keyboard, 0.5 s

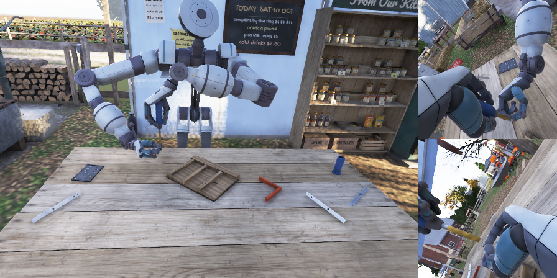R -208 588 1090, 99 -8 -9, -8 12 -99, 0, tips 24 50 133, 28 65 135, 9 55 82. L -219 437 1085, 11 99 -11, 95 -7 30, 22, tips 21 -30 153, 33 -74 154, 8 -72 155. Base. Camera 750, 2 43 90, 100 -5 0

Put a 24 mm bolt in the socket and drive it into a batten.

L> x15 index 0 0 -1
